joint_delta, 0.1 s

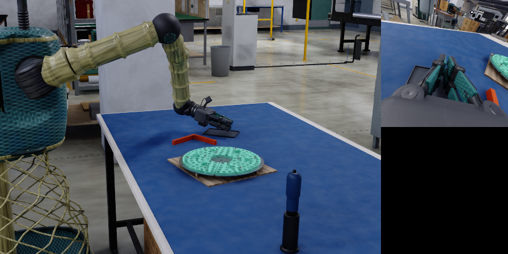R joints 115 14 32 103 -132 -90 -35, 858 -231 51, 67 -70 -27, -72 -69 0, 6. Torso joints 515. Base. Camera -30 -2162 646, 33 90 -27, 94 -35 0

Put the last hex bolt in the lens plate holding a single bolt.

R503500500501502500499494 B500500500
